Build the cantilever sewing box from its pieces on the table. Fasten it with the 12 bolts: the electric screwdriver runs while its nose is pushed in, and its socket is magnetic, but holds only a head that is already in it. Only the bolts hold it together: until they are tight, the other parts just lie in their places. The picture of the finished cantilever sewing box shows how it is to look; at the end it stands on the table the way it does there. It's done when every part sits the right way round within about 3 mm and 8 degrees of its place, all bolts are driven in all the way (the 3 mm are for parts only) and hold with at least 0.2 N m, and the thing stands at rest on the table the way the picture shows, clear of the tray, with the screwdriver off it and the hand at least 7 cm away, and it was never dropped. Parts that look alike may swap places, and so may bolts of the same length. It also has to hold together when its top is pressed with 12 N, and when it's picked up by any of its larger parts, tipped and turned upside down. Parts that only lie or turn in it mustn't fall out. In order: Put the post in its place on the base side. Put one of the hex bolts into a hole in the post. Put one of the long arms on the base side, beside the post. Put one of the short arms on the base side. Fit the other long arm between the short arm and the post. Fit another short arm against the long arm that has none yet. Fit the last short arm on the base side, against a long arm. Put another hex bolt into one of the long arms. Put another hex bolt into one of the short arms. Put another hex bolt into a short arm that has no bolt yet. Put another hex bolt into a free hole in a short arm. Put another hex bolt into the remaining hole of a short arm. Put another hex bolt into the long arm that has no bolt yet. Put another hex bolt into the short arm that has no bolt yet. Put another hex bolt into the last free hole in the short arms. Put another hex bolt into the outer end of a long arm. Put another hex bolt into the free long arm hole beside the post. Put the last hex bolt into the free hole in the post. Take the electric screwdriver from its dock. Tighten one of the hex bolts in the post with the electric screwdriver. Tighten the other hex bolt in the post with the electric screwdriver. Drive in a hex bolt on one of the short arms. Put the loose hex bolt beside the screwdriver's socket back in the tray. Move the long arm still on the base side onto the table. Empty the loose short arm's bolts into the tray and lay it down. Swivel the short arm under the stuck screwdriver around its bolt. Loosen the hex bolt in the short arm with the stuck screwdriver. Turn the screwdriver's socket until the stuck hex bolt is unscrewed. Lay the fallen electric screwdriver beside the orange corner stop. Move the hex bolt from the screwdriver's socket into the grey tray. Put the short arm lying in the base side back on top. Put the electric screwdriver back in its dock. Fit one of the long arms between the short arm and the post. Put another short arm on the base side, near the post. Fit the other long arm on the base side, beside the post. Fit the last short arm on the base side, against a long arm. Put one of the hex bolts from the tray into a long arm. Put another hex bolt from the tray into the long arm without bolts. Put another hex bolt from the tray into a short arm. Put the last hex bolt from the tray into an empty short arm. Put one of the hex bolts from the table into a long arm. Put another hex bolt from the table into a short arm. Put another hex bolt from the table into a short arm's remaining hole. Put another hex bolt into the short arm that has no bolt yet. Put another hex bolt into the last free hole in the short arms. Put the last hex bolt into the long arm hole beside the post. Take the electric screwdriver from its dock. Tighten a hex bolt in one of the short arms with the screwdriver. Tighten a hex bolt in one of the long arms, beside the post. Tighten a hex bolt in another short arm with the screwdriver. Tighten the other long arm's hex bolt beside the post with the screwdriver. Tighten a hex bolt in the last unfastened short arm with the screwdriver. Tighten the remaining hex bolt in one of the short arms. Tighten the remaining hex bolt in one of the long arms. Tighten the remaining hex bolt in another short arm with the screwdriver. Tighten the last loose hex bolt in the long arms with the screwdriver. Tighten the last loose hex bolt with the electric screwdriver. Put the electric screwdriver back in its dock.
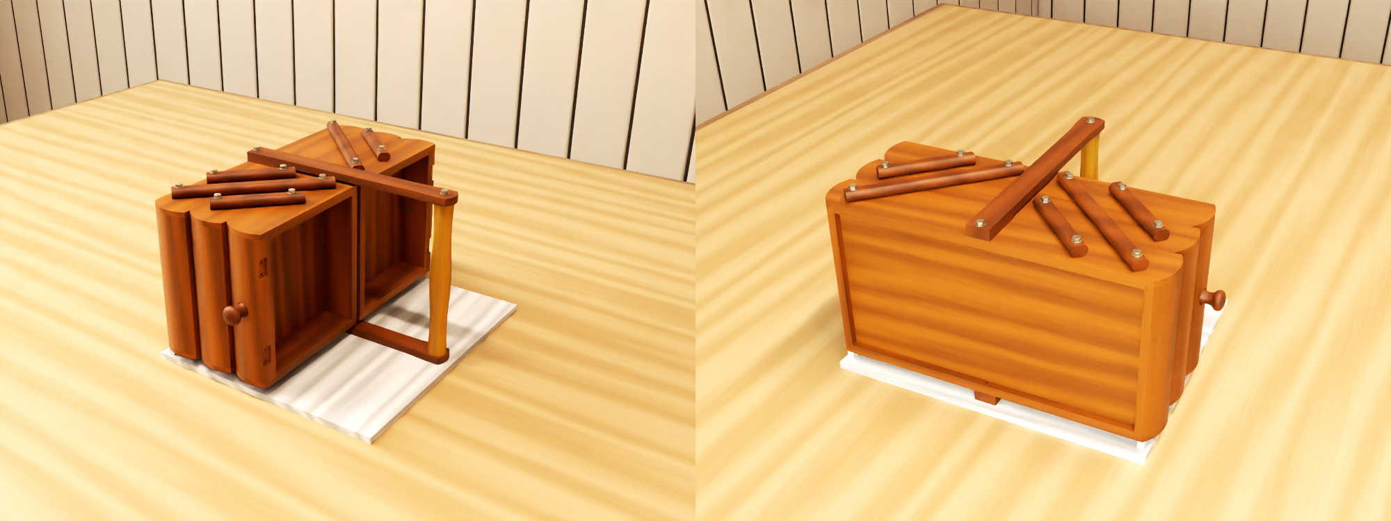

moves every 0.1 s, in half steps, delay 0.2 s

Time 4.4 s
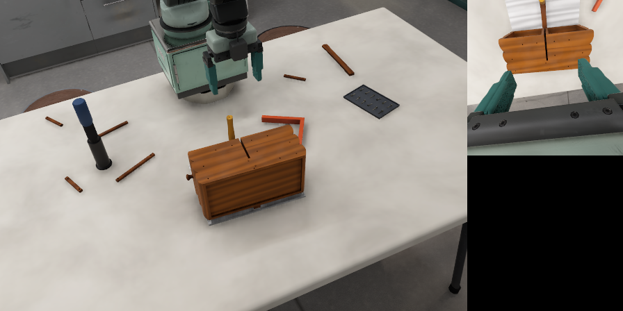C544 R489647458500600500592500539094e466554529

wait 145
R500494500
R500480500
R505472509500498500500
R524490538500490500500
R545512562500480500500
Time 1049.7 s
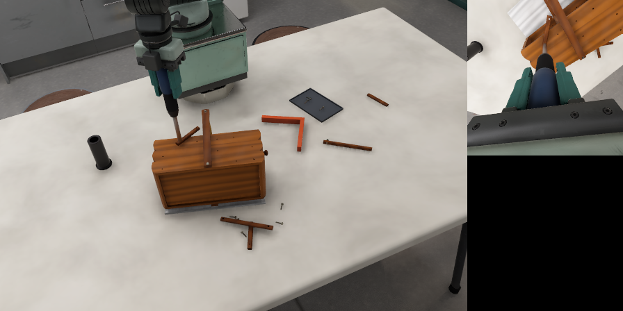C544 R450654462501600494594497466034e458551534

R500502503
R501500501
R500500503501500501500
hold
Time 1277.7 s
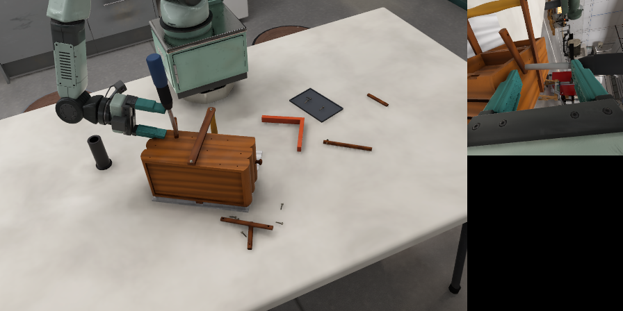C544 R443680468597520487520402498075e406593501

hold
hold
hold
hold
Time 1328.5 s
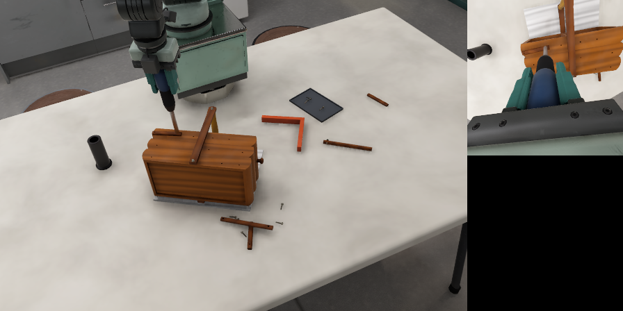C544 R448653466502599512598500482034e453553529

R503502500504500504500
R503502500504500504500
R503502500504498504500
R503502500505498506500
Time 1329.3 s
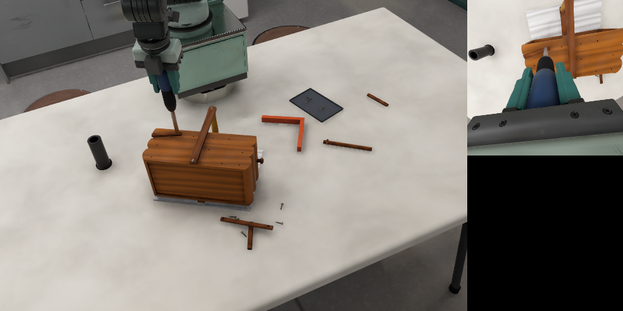C544 R449653466499599516598504482034e454554527

hold
R500502500501500504500
hold
R503504500500498506500
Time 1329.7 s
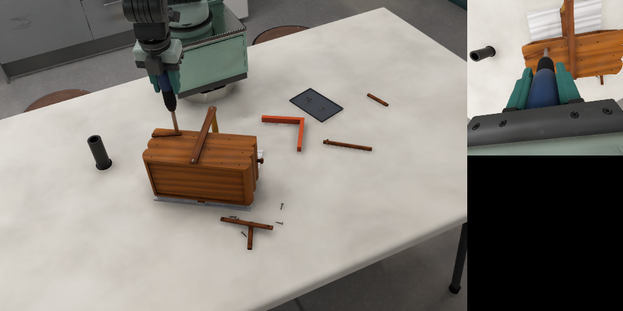C544 R449653466499599516598504482034e455554527

hold
R501502499501500504500
hold
R501502501500500506500
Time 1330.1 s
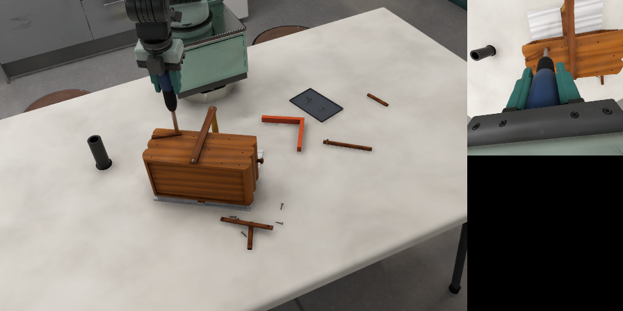C544 R450653466498599516598505483034e455554527

R501504501
R500502500
R500502500
R500502500500500506500
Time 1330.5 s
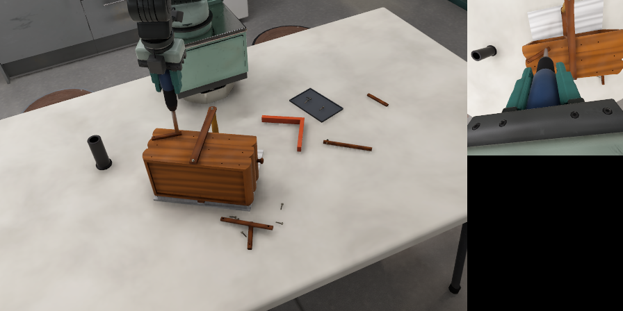C544 R450653466497599516598506482034e455554528

R500504500
R500502500
hold
hold
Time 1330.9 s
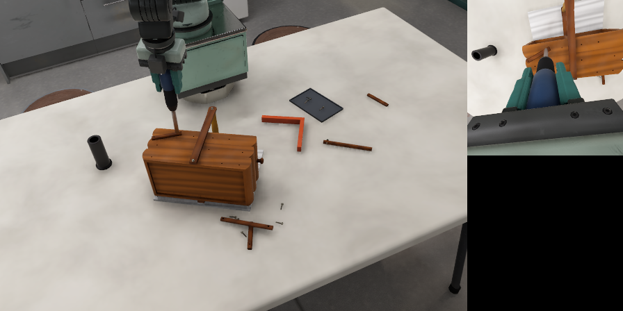C544 R450653467496599515598507482034e455554528

hold
hold
hold
hold
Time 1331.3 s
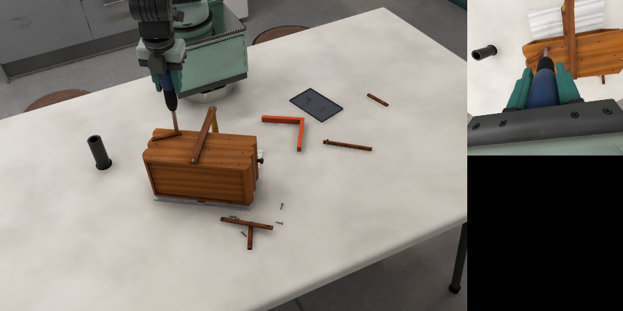C544 R450653467496599515598507482034e456553528

hold
hold
hold
R500504500
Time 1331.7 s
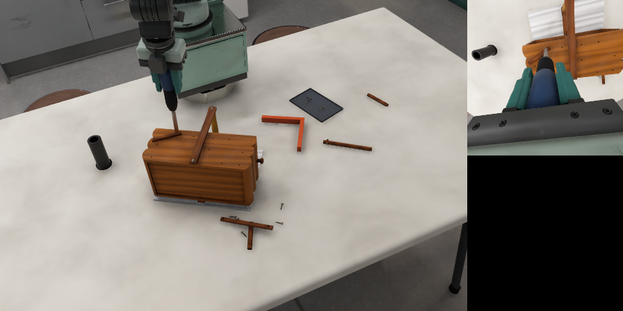C544 R450653467496599515598507482034e456553528

hold
hold
R499502499
R500504500
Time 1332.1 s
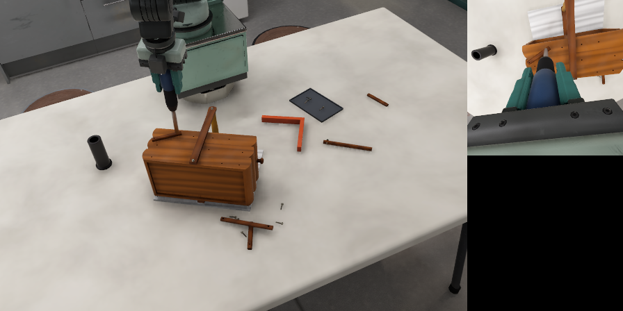C544 R450653467496599515598507482034e456553528

R501502501
hold
R501504501498500504500
R503504503
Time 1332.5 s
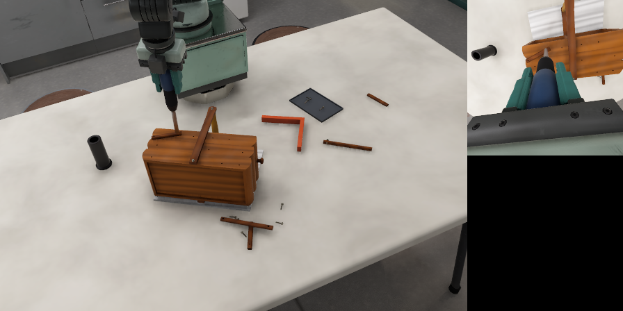C544 R450653467496599515598507482034e455553528

hold
R503502503500500506500
hold
R503504503
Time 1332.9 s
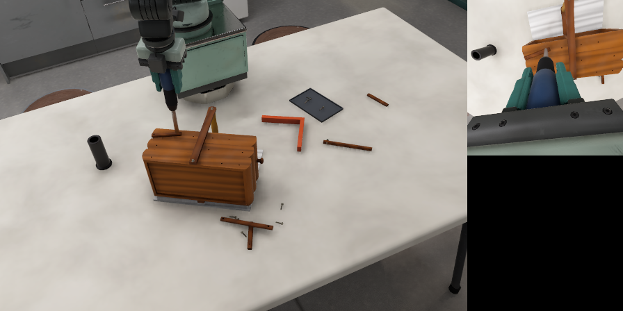C544 R450653467496599514598507482034e456553529

R503506503
R503504503500500506500
hold
R504502502500500506500
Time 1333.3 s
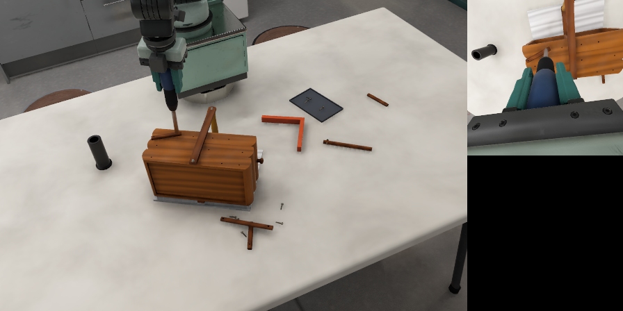C544 R450653467495599513598507482034e456553529

R504504502
R504504502498502507500
R503506503497502508500
hold
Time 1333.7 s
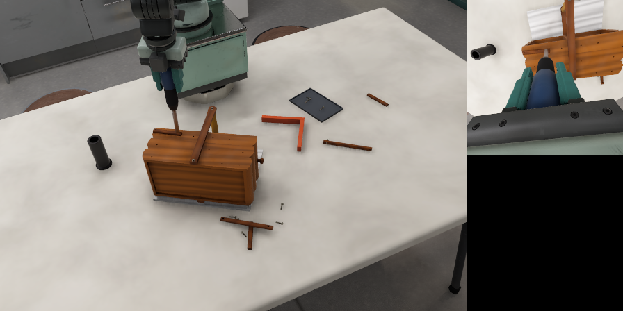C544 R451653467496599514598506483035e455553529

R503506503
R504504504497498508500
hold
R504506504
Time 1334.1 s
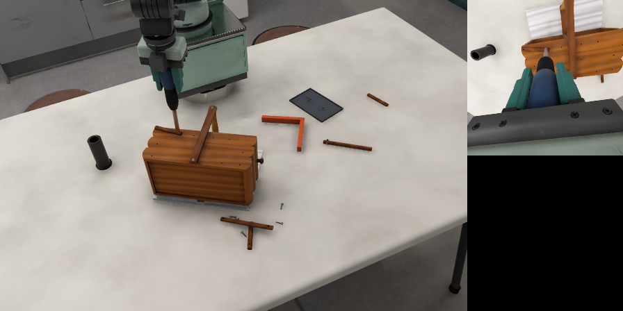C544 R451653467496599512598506482035e455552530

R504506504498500510500
hold
R503506506
R503506506498498507500
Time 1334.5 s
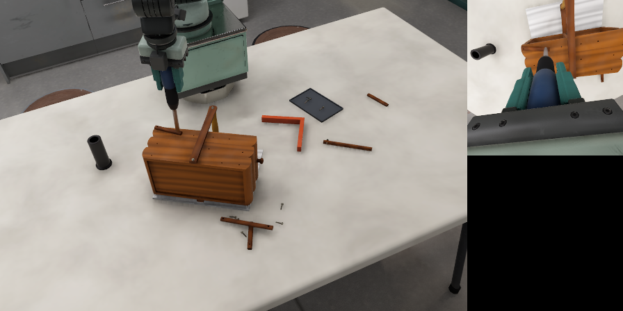C544 R451653468495599511598507481034e456552531

hold
R504506504
hold
hold
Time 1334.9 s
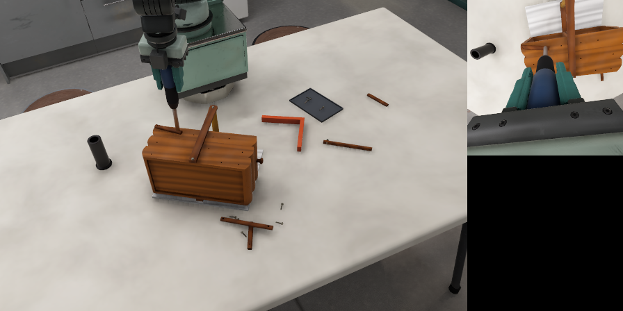C544 R451653468495599510598507482034e456552532

hold
hold
hold
R504506504
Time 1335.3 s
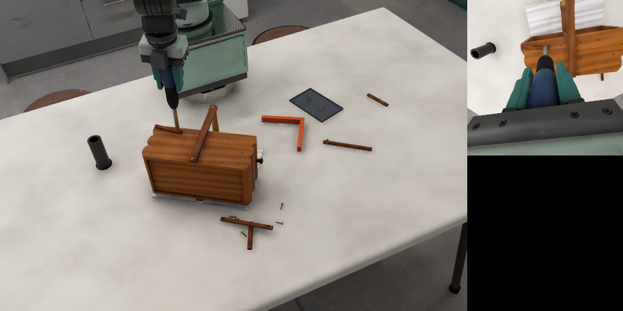C544 R451653468495599509598507482034e456552532

hold
hold
hold
hold
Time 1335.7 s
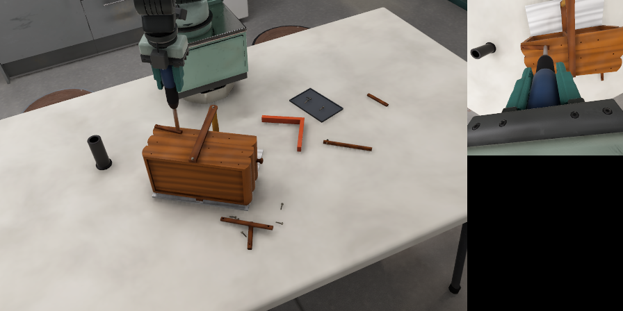C544 R451653468495599509598507482034e456551532

hold
hold
R504506504
hold
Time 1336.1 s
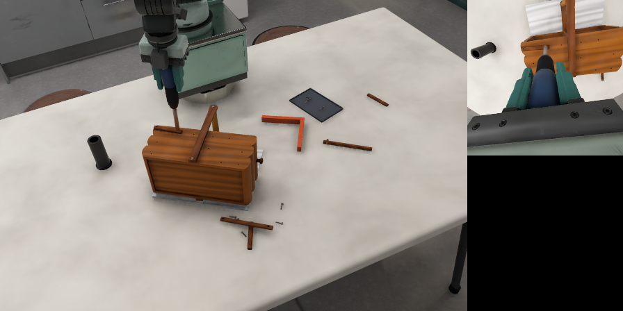C544 R451653468494599509598507482034e456551532

hold
hold
hold
hold
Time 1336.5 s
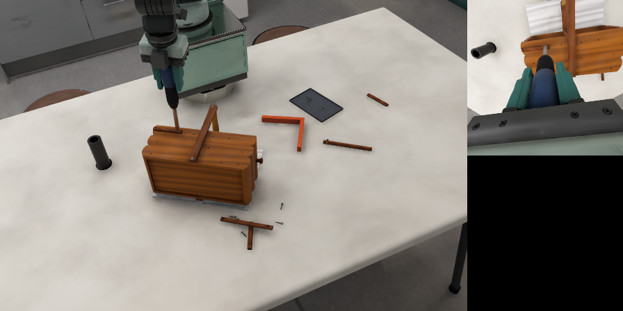C544 R451653468494599509598507482034e456551532

hold
hold
R504506504
R503506503
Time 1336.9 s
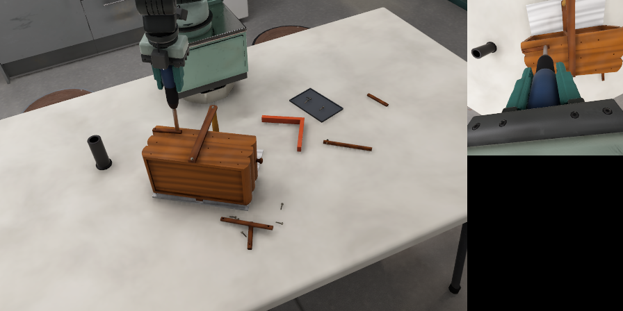C544 R451653468494599509598508482034e456551532

hold
R503508503
R503506503503502509500
hold
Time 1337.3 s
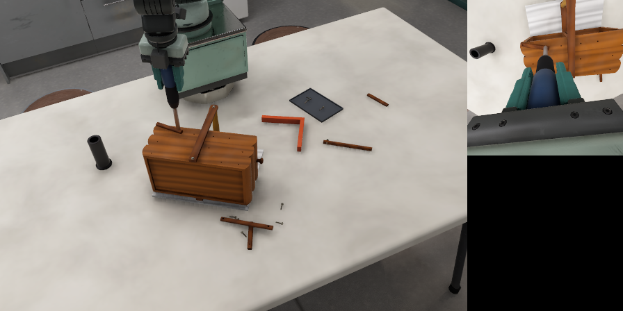C544 R451653468495599509598506483035e455551532

R504510504
hold
hold
hold
